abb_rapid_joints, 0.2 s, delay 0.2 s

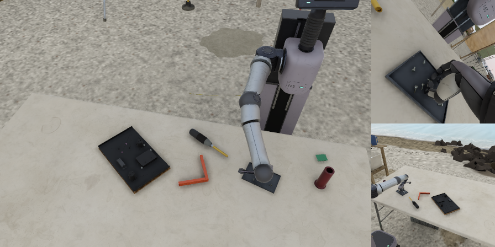R joints 89 15 56 43 139 96 37, 511 -107 5, 0 1 -100, -95 30 1, 2, tips 15 29 90, 15 50 92, 5 37 62, -8 34 55. Torso joints 694. Base. Camera 1221 -280 1125, -64 -15 -76, -21 98 -1
MoveAbsJ [89.2,15.0,56.0,43.5,139.1,95.7,36.8], vmax, fine, tool0;
g_MoveTo 2.0;
Set_thumb [14.6,28.8,90.3];
Set_index [15.2,49.9,91.8];
Set_middle [5.4,36.8,62.0];
Set_ring [-8.3,33.6,55.2];
Set_torso [694.0];
Set_base [0.0,0.0,0.0];

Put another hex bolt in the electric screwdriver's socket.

MoveAbsJ [88.3,14.8,55.9,42.9,138.9,95.2,36.3], vmax, fine, tool0;
g_MoveTo 1.6;
Set_thumb [14.7,28.8,90.0];
Set_index [15.1,50.1,91.9];
Set_middle [5.4,36.9,62.1];
Set_ring [-8.3,33.6,55.3];
